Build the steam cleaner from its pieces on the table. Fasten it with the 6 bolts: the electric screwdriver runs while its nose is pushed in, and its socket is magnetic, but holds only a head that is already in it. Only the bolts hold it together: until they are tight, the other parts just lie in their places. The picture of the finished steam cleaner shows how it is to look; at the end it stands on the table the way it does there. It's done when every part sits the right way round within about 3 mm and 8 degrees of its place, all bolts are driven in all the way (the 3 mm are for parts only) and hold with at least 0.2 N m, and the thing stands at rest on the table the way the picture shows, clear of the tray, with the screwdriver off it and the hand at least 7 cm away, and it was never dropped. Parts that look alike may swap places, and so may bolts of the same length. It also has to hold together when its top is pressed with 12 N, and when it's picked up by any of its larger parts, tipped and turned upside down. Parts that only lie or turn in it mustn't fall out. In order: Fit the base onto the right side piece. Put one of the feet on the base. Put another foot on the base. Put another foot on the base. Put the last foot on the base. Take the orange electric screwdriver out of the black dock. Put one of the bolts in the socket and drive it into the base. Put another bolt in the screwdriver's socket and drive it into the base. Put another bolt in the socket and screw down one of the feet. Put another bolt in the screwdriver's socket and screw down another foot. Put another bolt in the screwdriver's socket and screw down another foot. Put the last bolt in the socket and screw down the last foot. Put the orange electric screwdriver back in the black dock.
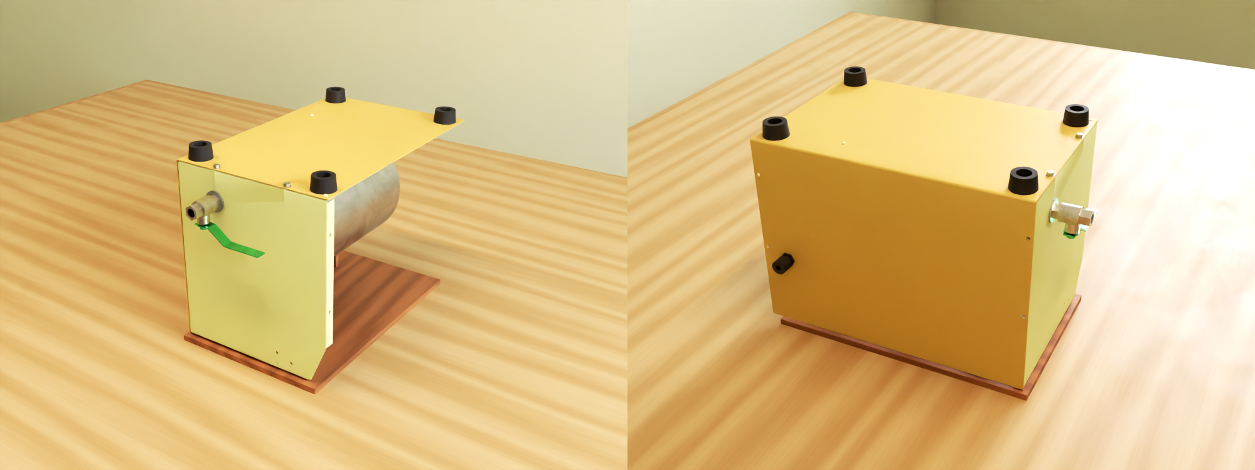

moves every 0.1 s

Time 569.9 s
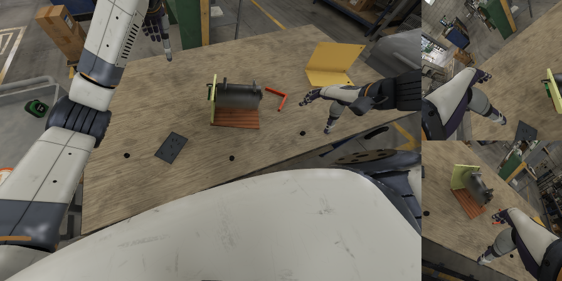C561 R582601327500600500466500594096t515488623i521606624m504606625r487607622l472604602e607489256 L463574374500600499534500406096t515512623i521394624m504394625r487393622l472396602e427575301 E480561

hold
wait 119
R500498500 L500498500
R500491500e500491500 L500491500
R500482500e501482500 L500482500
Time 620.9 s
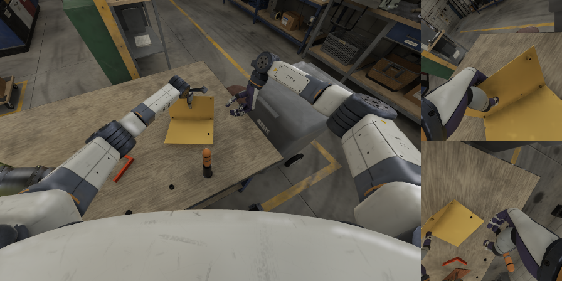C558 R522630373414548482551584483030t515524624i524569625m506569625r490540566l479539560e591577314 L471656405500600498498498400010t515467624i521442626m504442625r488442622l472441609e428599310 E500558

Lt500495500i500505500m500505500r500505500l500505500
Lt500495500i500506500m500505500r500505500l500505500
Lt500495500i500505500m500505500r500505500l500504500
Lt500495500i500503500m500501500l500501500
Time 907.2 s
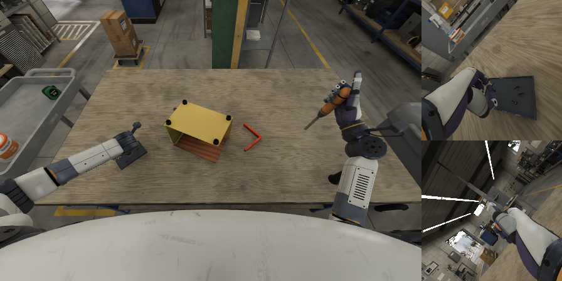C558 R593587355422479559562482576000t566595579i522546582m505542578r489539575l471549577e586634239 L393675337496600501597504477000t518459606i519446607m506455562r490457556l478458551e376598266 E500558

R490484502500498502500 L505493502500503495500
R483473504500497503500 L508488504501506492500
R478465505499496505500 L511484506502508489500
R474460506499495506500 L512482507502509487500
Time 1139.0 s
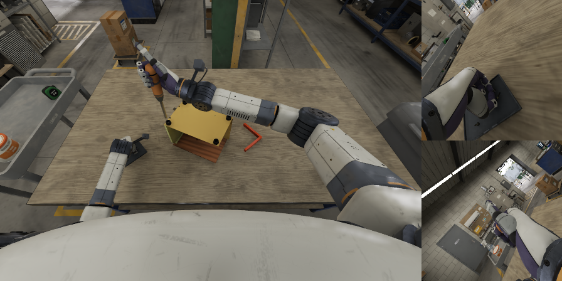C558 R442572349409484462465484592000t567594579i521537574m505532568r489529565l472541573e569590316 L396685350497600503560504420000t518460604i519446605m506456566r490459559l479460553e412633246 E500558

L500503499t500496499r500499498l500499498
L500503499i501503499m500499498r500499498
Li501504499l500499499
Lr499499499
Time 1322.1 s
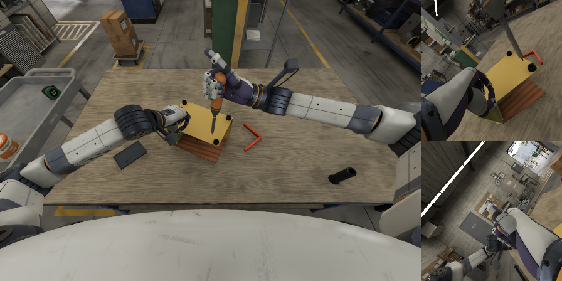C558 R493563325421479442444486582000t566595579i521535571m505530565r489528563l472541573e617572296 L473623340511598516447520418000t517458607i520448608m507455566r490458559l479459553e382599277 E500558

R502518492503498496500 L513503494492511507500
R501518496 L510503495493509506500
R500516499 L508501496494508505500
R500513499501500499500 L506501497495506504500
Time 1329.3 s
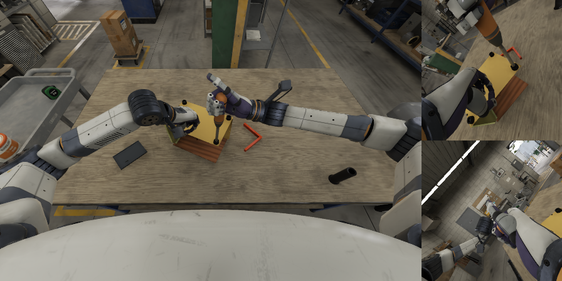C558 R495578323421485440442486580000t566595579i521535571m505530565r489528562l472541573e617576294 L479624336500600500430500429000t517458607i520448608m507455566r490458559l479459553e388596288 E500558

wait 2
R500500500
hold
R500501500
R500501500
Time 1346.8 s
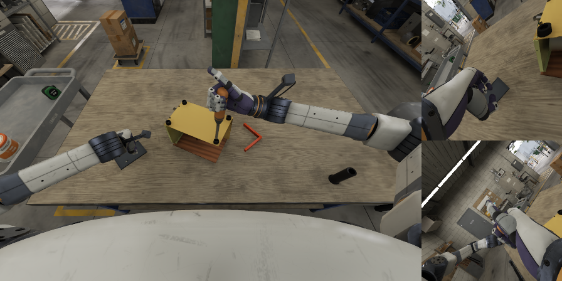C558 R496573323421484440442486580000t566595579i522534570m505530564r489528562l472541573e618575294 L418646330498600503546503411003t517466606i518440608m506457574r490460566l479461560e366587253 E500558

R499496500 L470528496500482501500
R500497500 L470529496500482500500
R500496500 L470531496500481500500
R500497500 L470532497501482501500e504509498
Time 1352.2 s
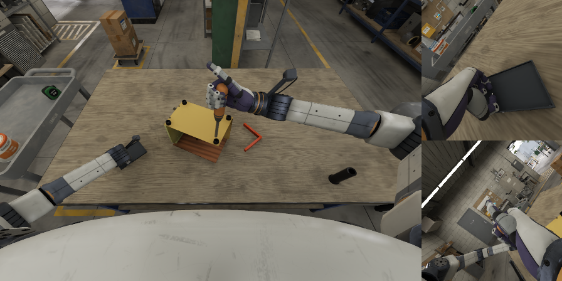C558 R495571323421484440442486580000t566595579i522534570m505530564r489528562l472541573e618574294 L387685335496600502587505451005t517468607i518439608m506457574r490460566l479461560e376604253 E500558

hold
L499500500
hold
L499499500
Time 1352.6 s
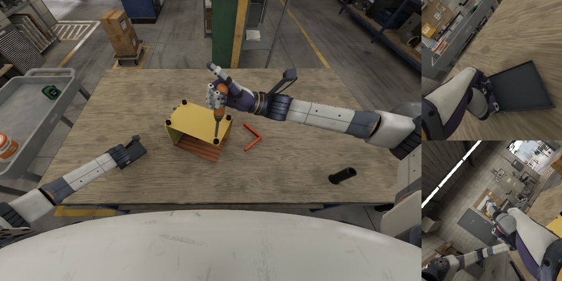C558 R495571323421484440442486580000t566595579i522534570m505530564r489528562l472541573e618574294 L387685334496600502587505451005t517467606i518439608m506457574r490460566l479461560e376604253 E500558

L501490499500498500500
L502480498500495500500e495491502
L503472496500490500500
L504472494500485500500
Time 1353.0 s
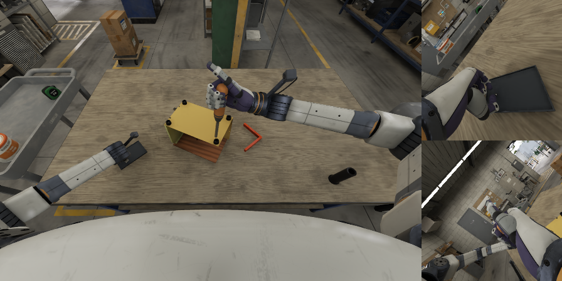C558 R495571323421484440442486580000t566595579i522534570m505530564r489528562l472541573e618574294 L388678334496600502590505457005t517467607i518439608m506457574r490460566l479461560e374601254 E500558

L503478493500482500500t500498499i500502499l500500499
L502485493500481500500t500495498i500505498m501500497r500500497l500500497
L502493493500482500500t501493497i501506497
L503500494500484500500t500501501i500499501m500500501r500500501l500500501
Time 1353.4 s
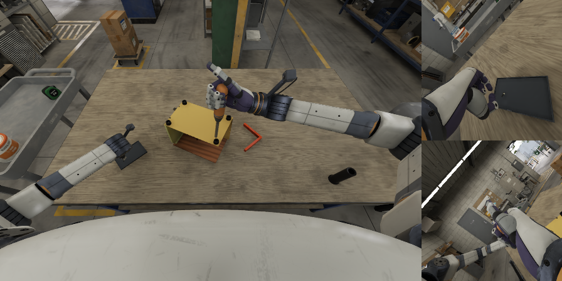C558 R495571323421484440442486580000t566595579i522534570m505530564r489528562l472541573e618574294 L389672331495600501598505481000t518463605i519443606m507457571r490460563l479461557e376604255 E500558

L502506494499486500500l500500502
L502509495499488500500
L501510496500490500500
L501509497500493500500
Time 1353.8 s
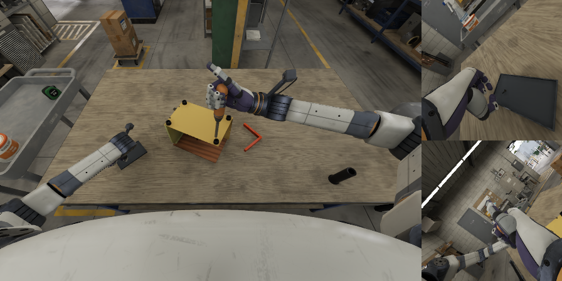C558 R495571323421484440442486580000t566595579i522534570m505530564r489528562l472541573e618574294 L389674329495600500600505498003t517466607i519440608m506457574r490460566l479461559e380608256 E500558

L500506498500496500500
hold
hold
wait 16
L499503503500498500500
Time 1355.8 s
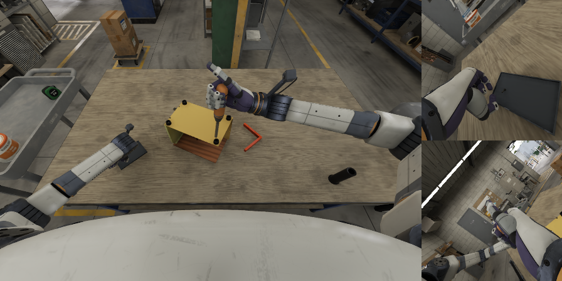C558 R495571323421484440442486580000t566595579i522534570m505530564r489528562l472541573e618574294 L389676328495600500600505502003t517466607i519440608m506457574r490460566l479461559e381609256 E500558

L498509507500495500500
L497515510500493500500
L497518510500493500500e512509513
L498517508500495500500
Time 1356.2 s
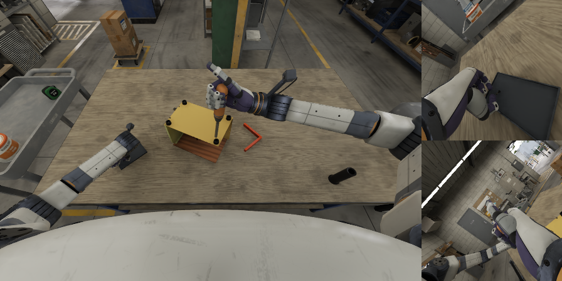C558 R495571323421484440442486580000t566595579i522534570m505530564r489528562l472541573e618574294 L389680331496600499600504509003t517466607i519440608m506457574r490460566l479461559e385612260 E500558

L499514504
L499509501
L499504499
hold
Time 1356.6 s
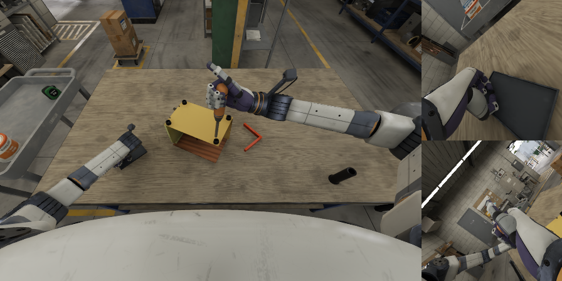C558 R495571323421484440442486580000t566595579i522534570m505530564r489528562l472541573e618574294 L388685333496600499599505512003t517466606i519440608m506457574r490460566l479461559e387613262 E500558

Lt500501500
L500501500
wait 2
L500501500
L500502500
hold
Lt500496501i500504500
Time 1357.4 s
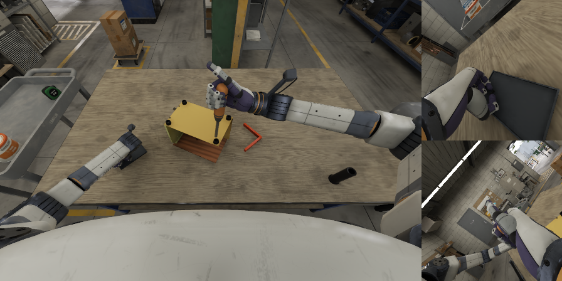C558 R495571323421484440442486580000t566595579i522534570m505530564r489528562l472541573e618574294 L388685333495600500599505512003t518466606i519440608m506457574r490460566l479461559e387614262 E500558

Lt500498500i500502499
Lt500496499i500504498m500500497r500500498l500500498
Lt501495498i501505498r500500497
Lm500500497l501500497
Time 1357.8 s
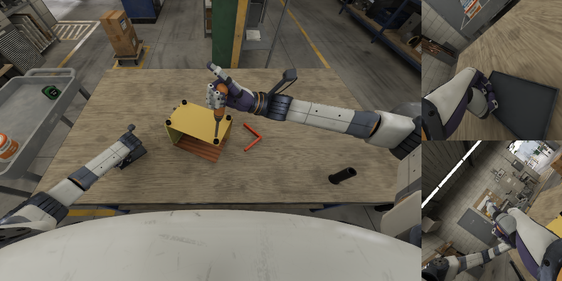C558 R495571323421484440442486580000t566595579i522534570m505530564r489528562l472541573e618574294 L388685333496600499599504512000t518461604i519445606m506457571r490460564l479461557e387614262 E500558

L500500500m500500497r500500497
Lt500497499i500503499m500500497r500500497l501499498
Lm500500497r500500497l500500498
Lt500497499m500500497r500500497l500500498
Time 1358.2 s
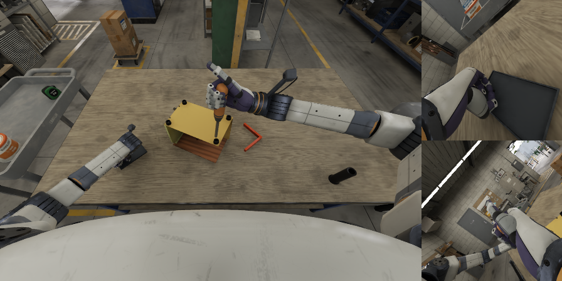C558 R495571323421484440442486580000t566595579i522534570m505530564r489528562l472541573e618574294 L388685333495600499599505512000t518460604i519446606m506457568r490460560l479460555e387614262 E500558

Li501504499m500500497r500500497l500500498
Lm500500497l500499498
Lt500502501i500499501r500499498l500499498
Lt500499500i500501500m500499500r499498500l500499500
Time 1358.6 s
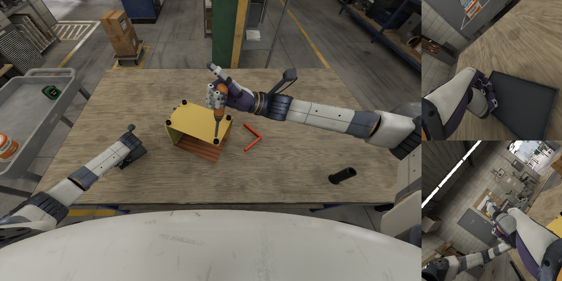C558 R495571323421484440442486580000t566595579i522534570m505530564r489528562l472541573e618574294 L388685333496600499599504512000t518461605i519446607m506457564r491459558l479459552e387614262 E500558

L500501500t500497499i500503499r499498500
L500502500t500496498i500504498m500499500r499499499l500499500
Lt500495498m500499499r500499498l500499499
Li501504498m500499498
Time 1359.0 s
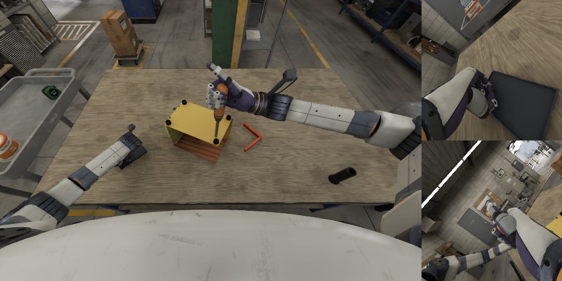C558 R495571323421484440442486580000t566595579i522534570m505530564r489528562l472541573e618574294 L388685333495600500599505512000t518460605i519446607m506455564r490457557l478458552e387614262 E500558

Ll500500499
hold
hold
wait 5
Le514516490
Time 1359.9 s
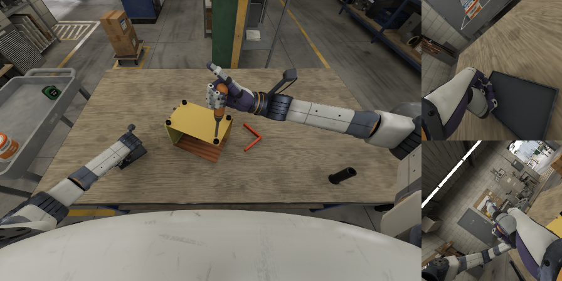C558 R495571323421484440442486580000t566595579i522534570m505530564r489528562l472541573e618574294 L388685333495600500599505512000t518460605i519446607m506455563r490457556l478458551e387614262 E500558

hold
L500502498t500497499
L499500499t500499500i500502499m500501501r500500501l501500501
L499497499m500501502l501501501
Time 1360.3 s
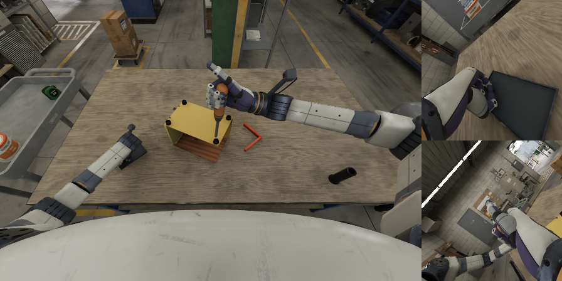C558 R495571323421484440442486580000t566595579i522534570m505530564r489528562l472541573e618574294 L388685333496600500599504512000t518459605i519446607m506455563r490457556l478458551e390618259 E500558

L499494499r500501502l501501502
L500489497i500503499m500500502
L500484495t501498499
L502479490t501497499i501504498r500499499l500500499
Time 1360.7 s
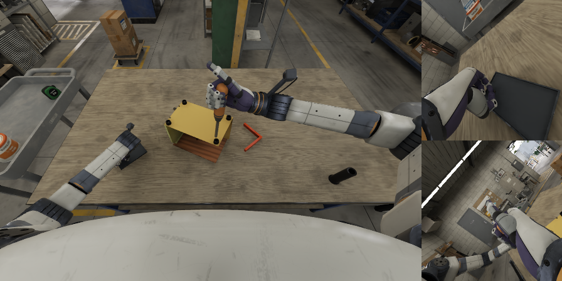C558 R495571323421484440442486580000t566595579i522534570m505530564r489528562l472541573e618574294 L388681332496600500599505512000t518460605i519447607m506456565r490458558l479459553e389616258 E500558

L503478487t501496499m500499499l500499499
L502485489m500499498r500499498l500499498
L501493495t500496498
L500499499
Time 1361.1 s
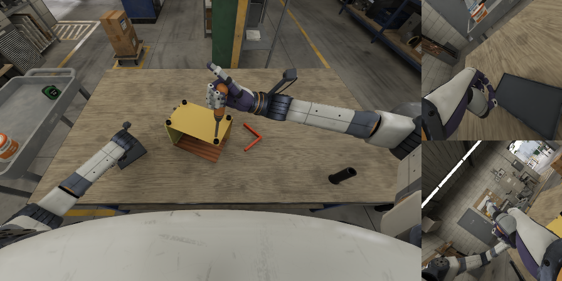C558 R495571323421484440442486580000t566595579i522534570m505530564r489528562l472541573e618574294 L389675328496600500599505512000t518459606i519447607m506455564r490457557l478458551e386615255 E500558

Lm500500499
hold
hold
hold
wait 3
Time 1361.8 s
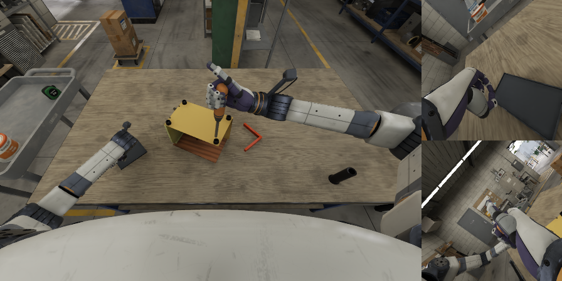C558 R495571323421484440442486580000t566595579i522534570m505530564r489528562l472541573e618574294 L389675328496600499599505512000t518459606i519447607m506455563r490457556l478458551e386615255 E500558

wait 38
R498498501500501500500 L501494500501502498500
R495497502499501501500 L502486499502504495500
R492496503498502502500 L504476499504507491500t501496498
R490495504498502503500 L506471499505509489500e479480485
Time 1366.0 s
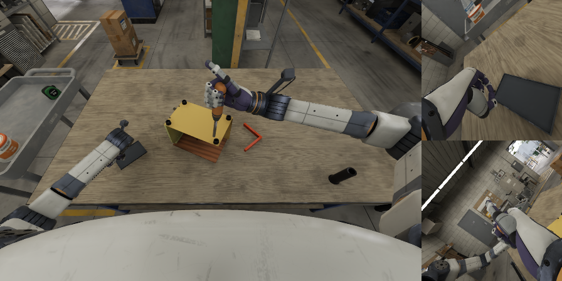C558 R493570324421482442443486581000t566595579i522534570m505530564r489528562l472541573e617576295 L390670328502600502600498507000t518459606i519447607m506455563r490457556l478458551e383612252 E500558

R489495505498503503500 L506469499506511487500
R487494506497504504500 L506471499506511487500
R486494508496504504500 L507473500506511486500
R485493508496504505500 L507475500506511486500
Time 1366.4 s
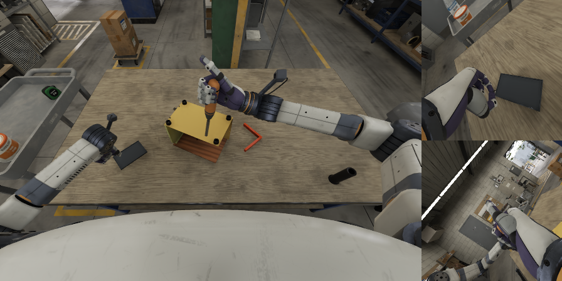C558 R489568327420475446448487584000t566595579i522534570m505530564r489528562l472541573e613582297 L393658328520598509598481491000t518459606i519447607m506455563r490457556l478458551e374603245 E500558

R485494508496505505500 L507478500506512486500
R484495508496505506500 L507481499506512486500
R484495507496505506500 L507484499506511487500
R483496507496505505500 L508486499506511487500
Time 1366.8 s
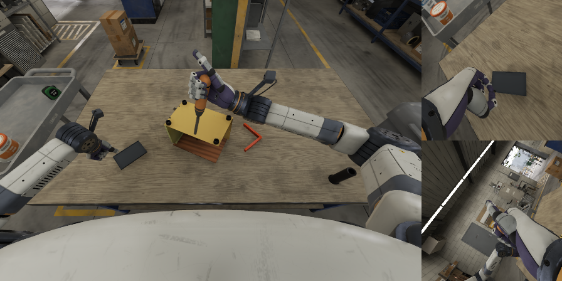C558 R482565331419465453454488588000t566595579i522534570m505530564r489528562l472541573e606591298 L397650328539591512590465473000t518459606i519447607m506455563r490457556l478458551e368594238 E500558

R484497508496504505500 L508489500506511486500e491481485
R484498509496504505500 L508491501506512486500
R484499509496505505500 L507492501506511487500
R483500508495505505500 L508494501506511487500
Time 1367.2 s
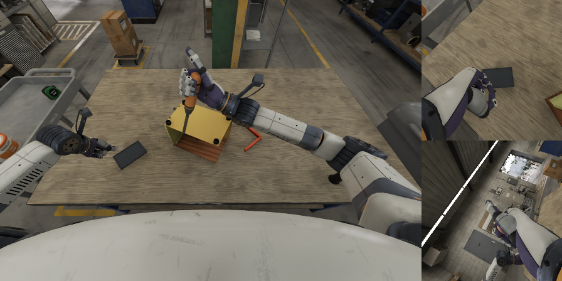C558 R476564334419457460460490591000t566595579i522534570m505530564r489528562l472541573e597601297 L401646328557581511576452457000t518459606i519447607m506455563r490457556l478458551e366588233 E500558

R483500507495505506500 L508495500506511486500
R484500507496504506500 L508496500506511486500
R484501508496505505500 L507497500506511486500
R483502508496505505500 L507498501506511487500
